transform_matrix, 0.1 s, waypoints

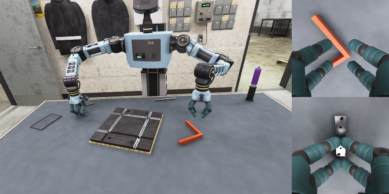R 440 -375 17, 0 0 -100, 100 0 0, 0, tips 19 -6 129, 19 8 128, -19 7 128, -19 -5 128. L 442 351 106, 0 0 -100, 3 100 0, 22, tips 19 19 131, 19 -19 131, -19 -19 131, -19 19 131. Base. Camera 1133 282 548, -85 -25 -46, -26 96 -5
right matrix: 0.000 1.000 0.001 0.440 1.000 0.000 0.001 -0.375 0.001 0.001 -1.000 0.017; gripper: 0.000; thumb: 0.019 -0.006 0.129; index: 0.019 0.008 0.128; middle: -0.019 0.007 0.128; ring: -0.019 -0.005 0.128
left matrix: -1.000 0.026 -0.003 0.442 0.026 1.000 0.004 0.351 0.003 0.004 -1.000 0.106; gripper: 0.022; thumb: 0.019 0.019 0.131; index: 0.019 -0.019 0.131; middle: -0.019 -0.019 0.131; ring: -0.019 0.019 0.131
base: 0.000 0.000 0.000

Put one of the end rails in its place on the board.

right matrix: -0.002 1.000 0.001 0.439 1.000 0.002 -0.002 -0.376 -0.002 0.001 -1.000 0.015; thumb: 0.019 0.002 0.124; index: 0.019 -0.006 0.121; middle: -0.019 -0.007 0.121; ring: -0.019 0.009 0.121
left matrix: -1.000 0.026 -0.004 0.442 0.026 1.000 0.004 0.350 0.004 0.004 -1.000 0.106; gripper: 0.025; thumb: 0.019 0.021 0.131; index: 0.019 -0.021 0.131; middle: -0.019 -0.021 0.131; ring: -0.019 0.021 0.131
base: 0.000 0.001 0.000
